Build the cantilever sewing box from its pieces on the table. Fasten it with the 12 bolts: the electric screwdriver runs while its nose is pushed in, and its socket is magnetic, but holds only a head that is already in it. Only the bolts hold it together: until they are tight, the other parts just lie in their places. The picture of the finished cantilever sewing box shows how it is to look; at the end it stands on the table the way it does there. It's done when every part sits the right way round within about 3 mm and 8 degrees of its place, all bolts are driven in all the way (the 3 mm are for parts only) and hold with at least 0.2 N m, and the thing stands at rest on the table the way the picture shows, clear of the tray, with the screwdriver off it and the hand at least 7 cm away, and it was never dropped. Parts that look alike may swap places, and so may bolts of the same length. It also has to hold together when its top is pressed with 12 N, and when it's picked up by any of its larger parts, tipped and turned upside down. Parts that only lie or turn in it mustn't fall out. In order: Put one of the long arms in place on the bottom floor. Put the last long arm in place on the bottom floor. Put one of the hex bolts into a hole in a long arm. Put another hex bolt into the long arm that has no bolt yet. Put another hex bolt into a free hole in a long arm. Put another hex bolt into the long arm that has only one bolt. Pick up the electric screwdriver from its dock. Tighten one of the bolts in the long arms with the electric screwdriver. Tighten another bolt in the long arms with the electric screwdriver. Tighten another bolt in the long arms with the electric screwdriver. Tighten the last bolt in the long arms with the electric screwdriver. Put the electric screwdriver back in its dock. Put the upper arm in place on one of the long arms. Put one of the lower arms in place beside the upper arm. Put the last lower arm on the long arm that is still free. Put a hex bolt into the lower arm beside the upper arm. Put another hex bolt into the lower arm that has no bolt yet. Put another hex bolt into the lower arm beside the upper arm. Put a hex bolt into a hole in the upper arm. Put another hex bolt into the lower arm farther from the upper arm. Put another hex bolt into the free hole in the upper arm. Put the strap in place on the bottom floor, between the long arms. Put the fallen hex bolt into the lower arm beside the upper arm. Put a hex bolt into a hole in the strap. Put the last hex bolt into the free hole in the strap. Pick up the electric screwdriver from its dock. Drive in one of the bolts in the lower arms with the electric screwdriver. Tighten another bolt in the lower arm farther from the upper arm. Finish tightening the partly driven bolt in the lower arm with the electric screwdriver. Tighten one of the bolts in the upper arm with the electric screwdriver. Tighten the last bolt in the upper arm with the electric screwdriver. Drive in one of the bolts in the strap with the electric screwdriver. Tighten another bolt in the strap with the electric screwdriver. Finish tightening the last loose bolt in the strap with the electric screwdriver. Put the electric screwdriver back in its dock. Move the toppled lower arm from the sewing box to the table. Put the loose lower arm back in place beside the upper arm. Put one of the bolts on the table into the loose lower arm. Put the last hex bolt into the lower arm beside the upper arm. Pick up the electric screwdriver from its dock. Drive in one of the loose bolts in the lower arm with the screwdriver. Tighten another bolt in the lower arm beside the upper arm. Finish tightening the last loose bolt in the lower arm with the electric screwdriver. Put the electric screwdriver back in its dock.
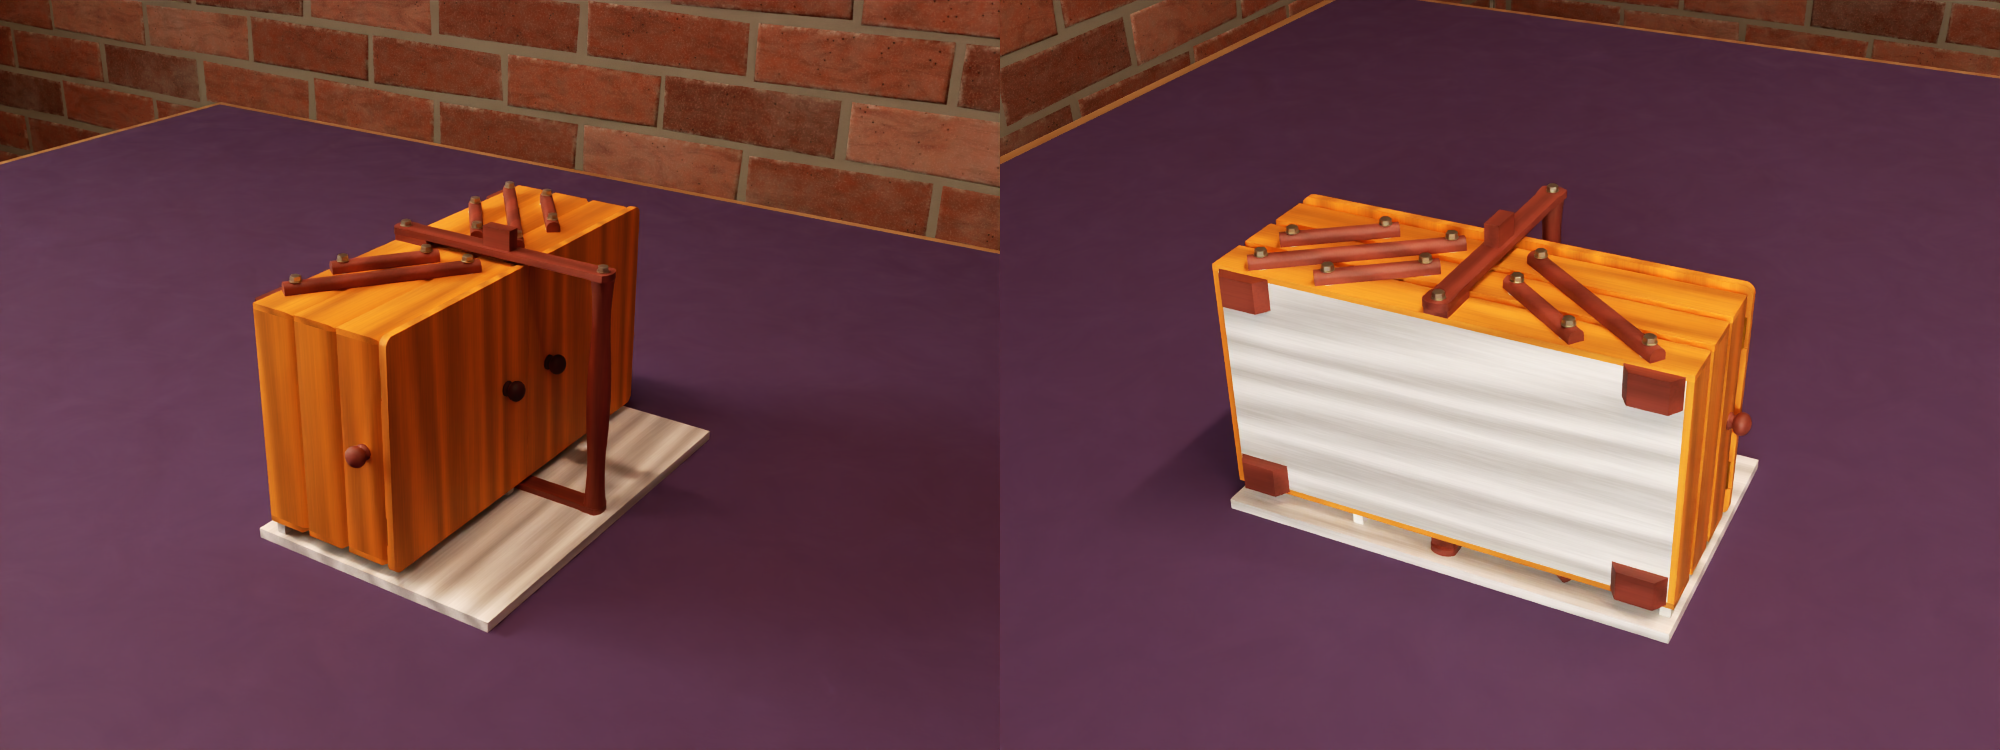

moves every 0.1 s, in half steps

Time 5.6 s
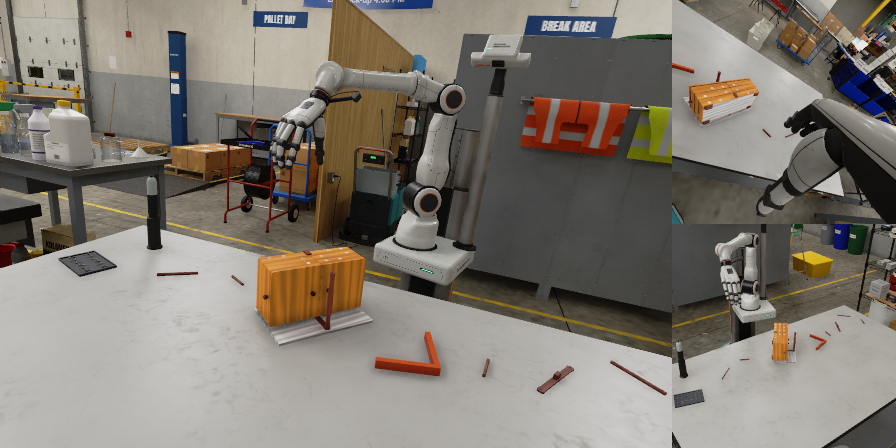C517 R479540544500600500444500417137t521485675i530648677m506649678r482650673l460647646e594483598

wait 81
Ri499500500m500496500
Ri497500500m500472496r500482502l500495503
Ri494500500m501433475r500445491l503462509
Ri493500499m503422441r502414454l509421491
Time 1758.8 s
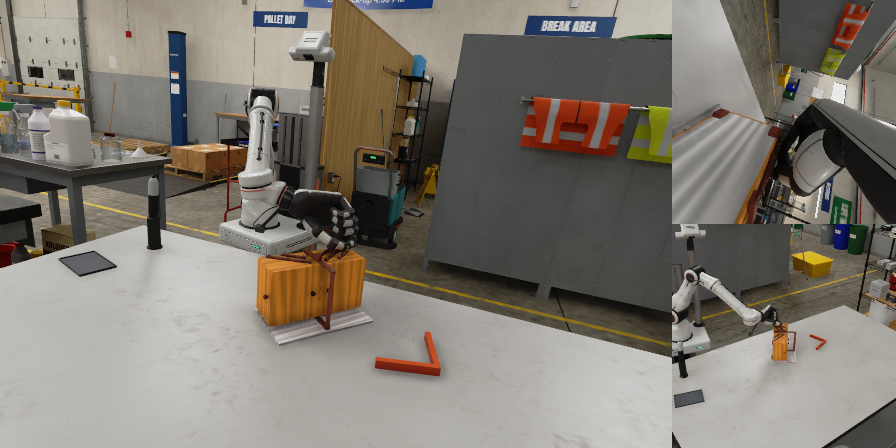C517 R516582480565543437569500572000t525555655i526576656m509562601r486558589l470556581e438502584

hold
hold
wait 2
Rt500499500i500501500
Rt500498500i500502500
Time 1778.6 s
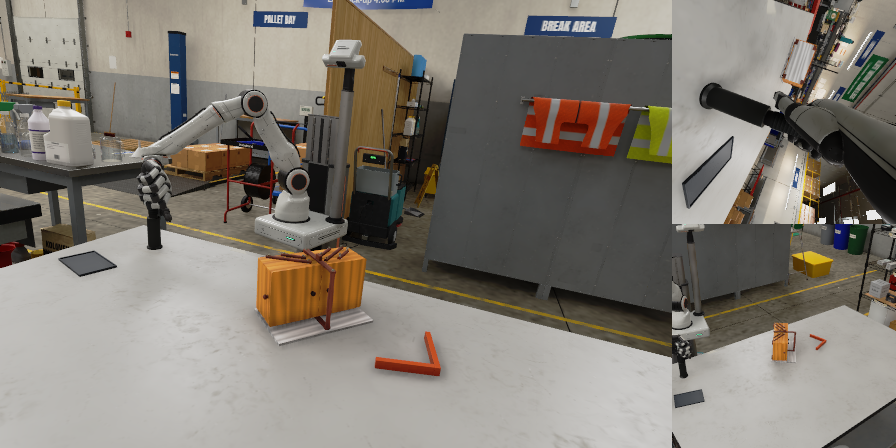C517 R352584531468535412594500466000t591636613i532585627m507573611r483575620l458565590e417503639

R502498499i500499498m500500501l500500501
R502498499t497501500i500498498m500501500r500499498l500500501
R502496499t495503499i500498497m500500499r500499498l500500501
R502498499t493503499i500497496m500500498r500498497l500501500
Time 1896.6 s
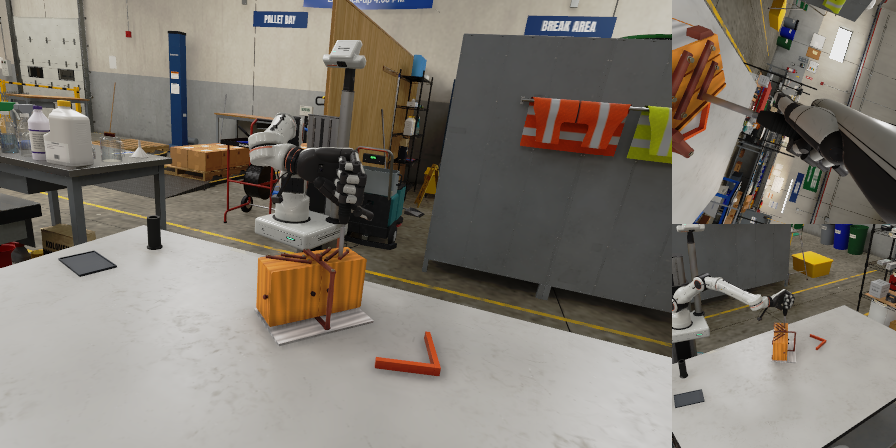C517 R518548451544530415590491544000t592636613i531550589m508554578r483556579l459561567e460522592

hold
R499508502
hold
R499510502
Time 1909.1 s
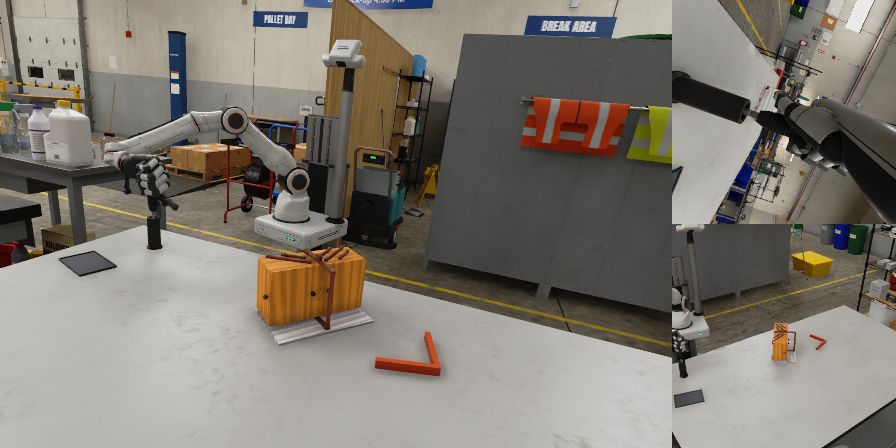C517 R363577527519528406598492518000t592636613i531550589m508554578r483556579l459561567e401520628

R502522501
R502514501
R501512502
R503510503
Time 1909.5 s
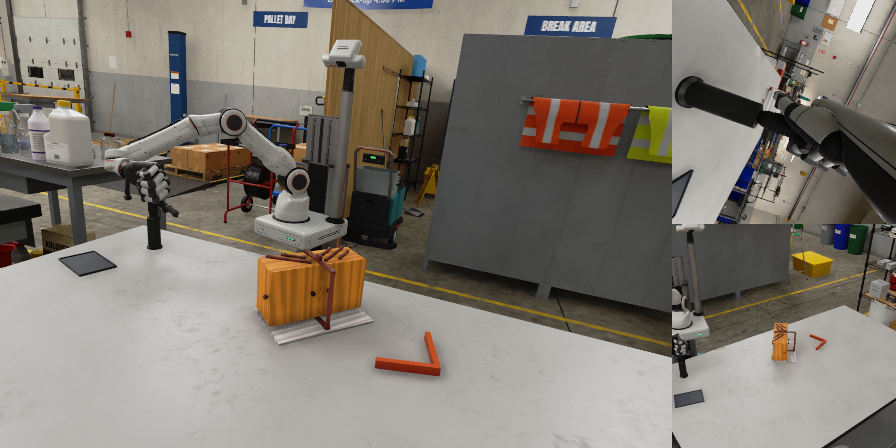C517 R363581527519529406598492517000t592636613i531550589m508554578r483556579l459561567e400521627

R503506503
R502502501
hold
hold
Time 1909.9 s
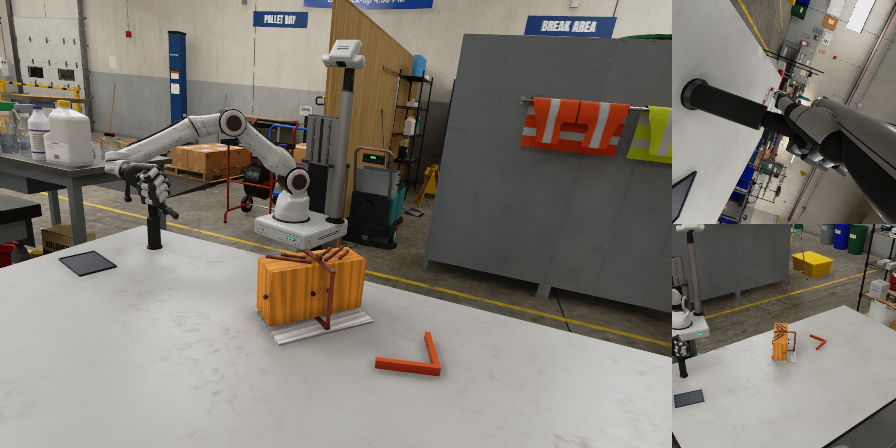C517 R363583527519529406598492517000t592636613i531550589m508554578r483556579l459561567e400522627

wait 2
R501496502500500500500i500501500m499501501r500501501l500499501
Ri500510524m499503529r500503526l501497521
Ri500537551m499528563r500528559l500512549
Ri502561553m500558572r498553563l496535556
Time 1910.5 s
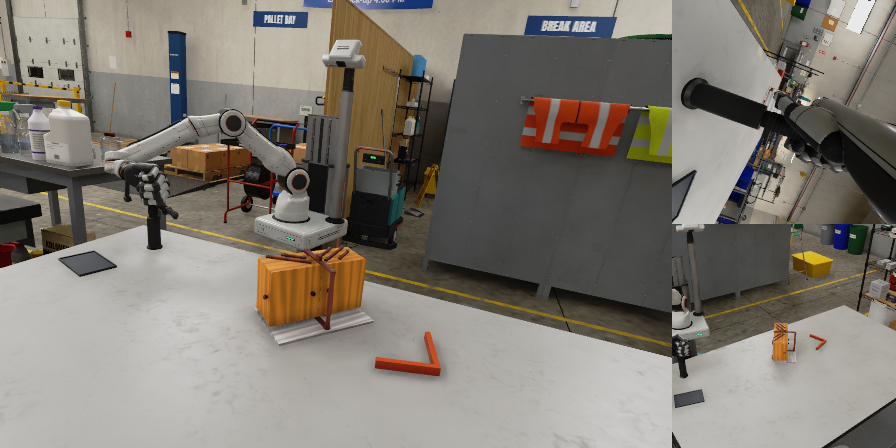C517 R363583527519529406598492518000t592636613i531559615m507556609r483558608l460557590e400522627

Ri502552533m500556547r498553542
Ri501526510m500538515r498531514l497522514
Ri500510502m500518504r499510503l498510503
Ri500505501
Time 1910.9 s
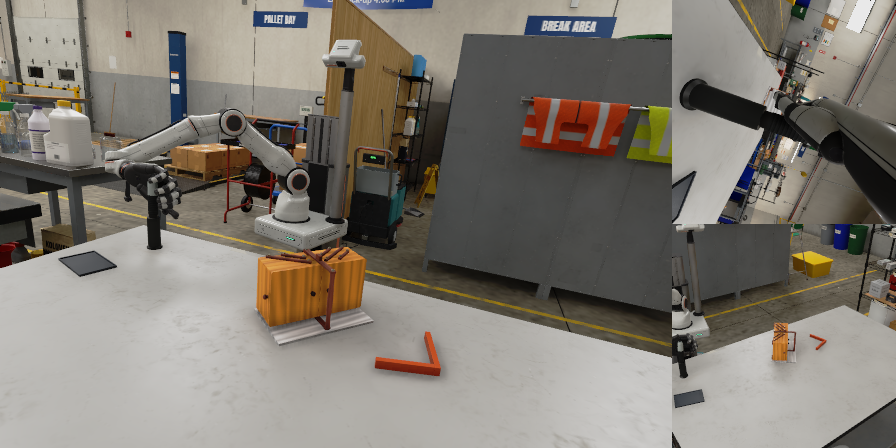C517 R363583527519529406598492518000t591636613i532610648m507615656r481610650l456593628e400521627

R503500505l499504501
R508500518
R512500532
R518502544
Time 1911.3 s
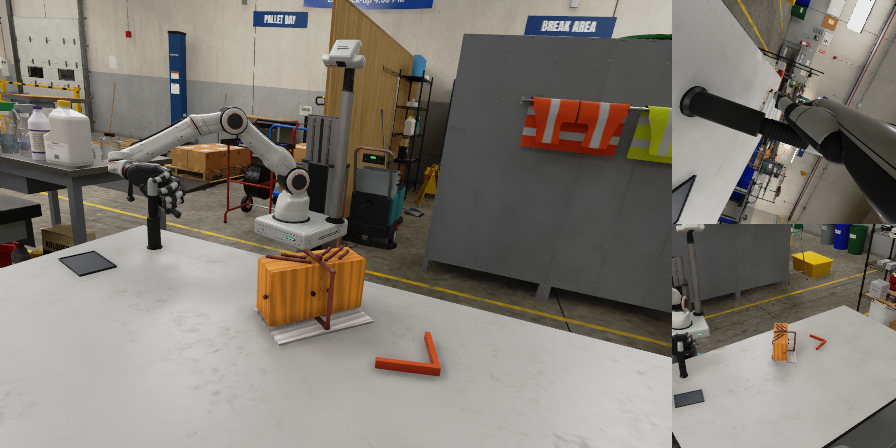C517 R364583530519529406598492517000t591636613i533614649m507620658r481611650l455597629e401519629

R522504551
R524502558
R524498560
R523498562
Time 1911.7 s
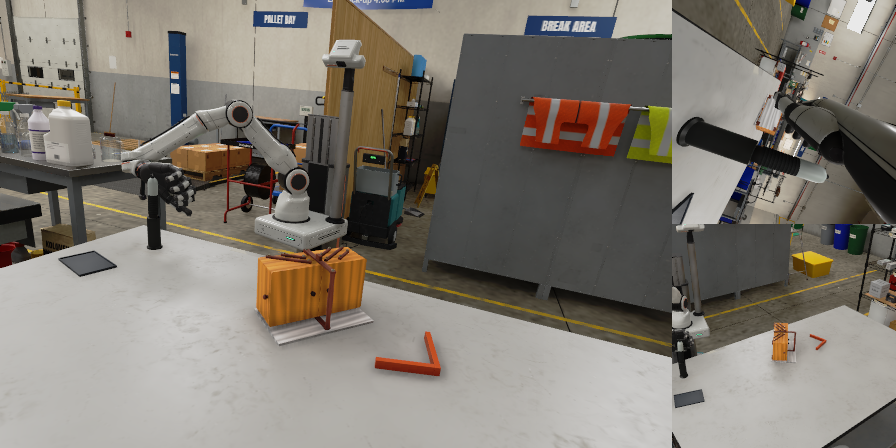C517 R369584541518529406598492517000t591636613i533614649m507620658r481611650l455597629e405513635

R522498559500498500500
R522498557
R520498557
R520498559
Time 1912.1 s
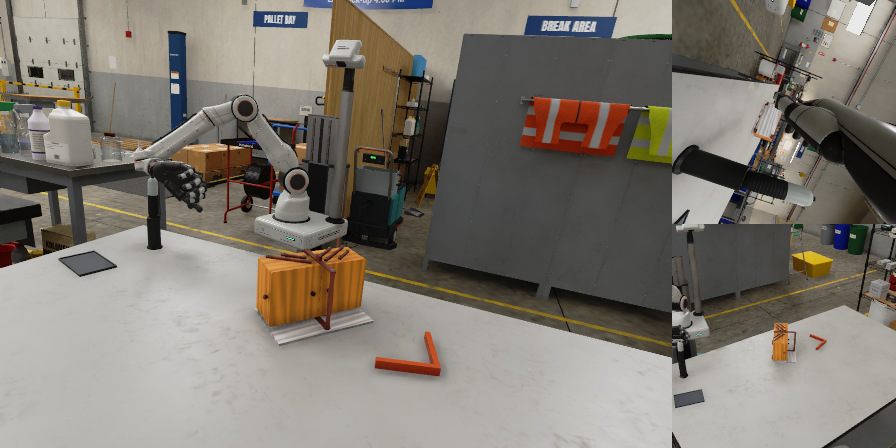C517 R374584555518528406598492517000t591636613i533614649m507620658r481611650l455597629e409507641

R516496560
R506498557
R497500553
R493500542
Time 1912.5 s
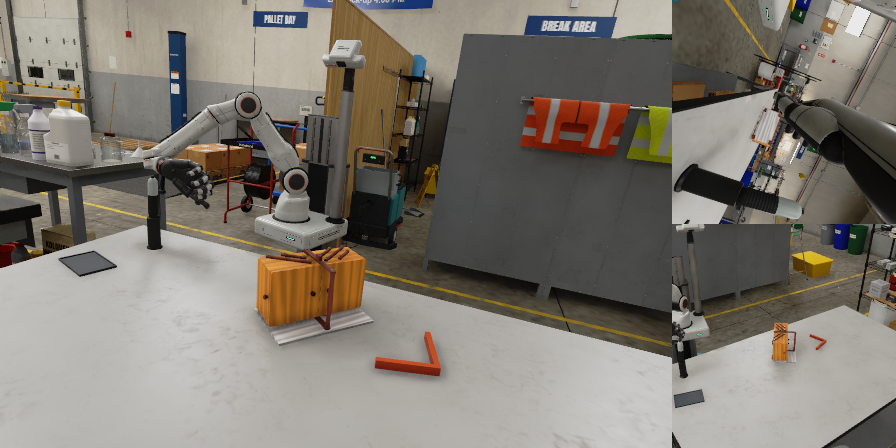C517 R375584567519528406598492517000t591636613i533614649m507620658r481611650l455597629e411505646

R495500528
R499500512
hold
R500498500
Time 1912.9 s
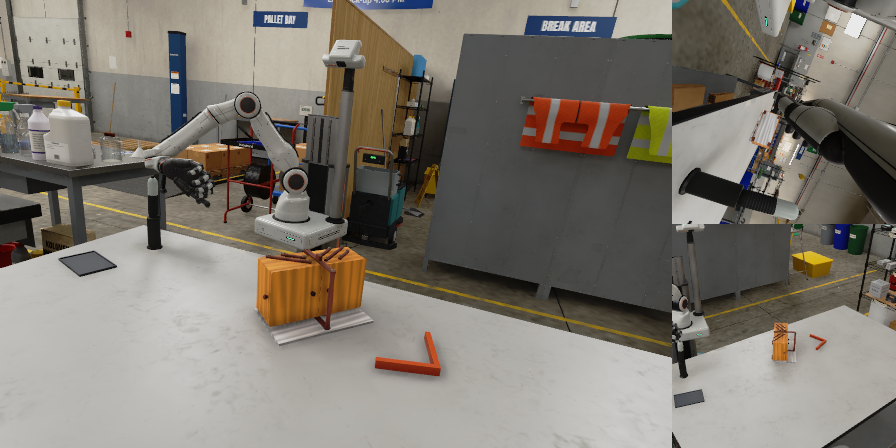C517 R374584572519528406598492518000t591636613i533614649m507620658r481611650l455597629e411505647

hold
hold
hold
hold
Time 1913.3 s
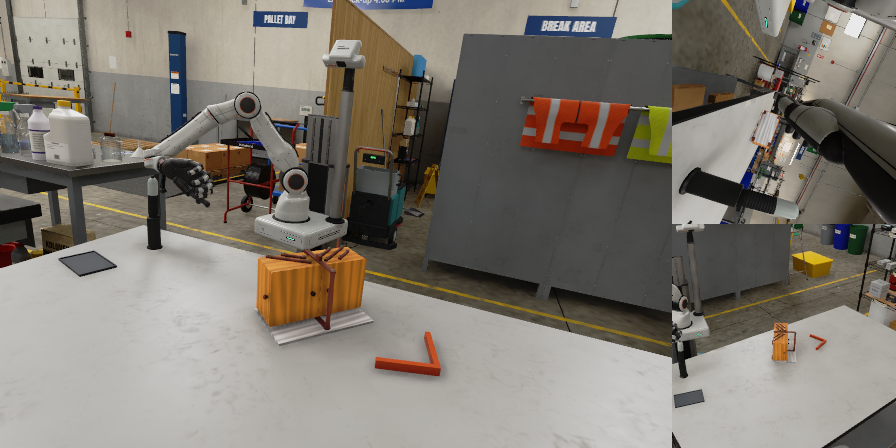C517 R374584572519529406598492518000t591636613i533614649m507620658r481611650l455597629e411505647

hold
hold
hold
hold
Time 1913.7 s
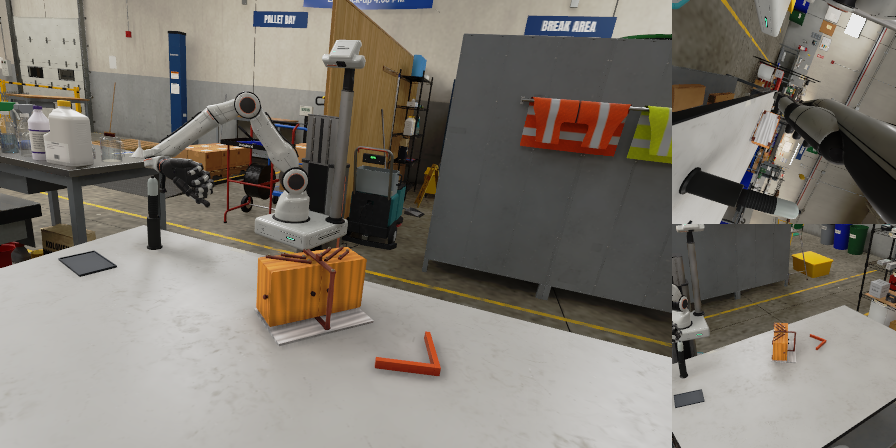C517 R374584572519529406598492518000t591636613i533614649m507620658r481611650l455597629e411505647

done
